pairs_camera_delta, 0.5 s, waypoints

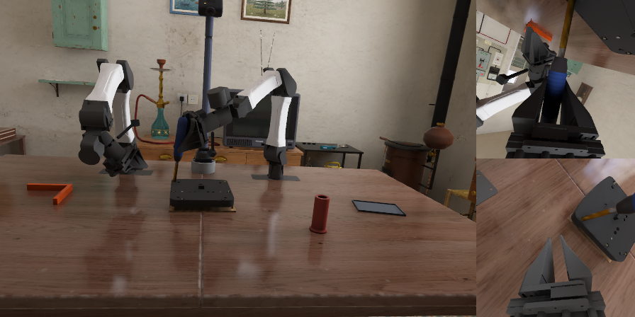R -316 24 1102, 49 68 54, 84 -21 -50, 18. L -189 -32 1062, -84 41 -36, 53 44 -72, 30. Camera 386, 7 -97 -23

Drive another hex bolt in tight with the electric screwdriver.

R: rotation rx=+0.0 ry=-0.1 rz=+0.1 | L: position x=+12 y=+11 z=-16 rotation rx=+8.9 ry=-0.9 rz=+6.0 grip=-10
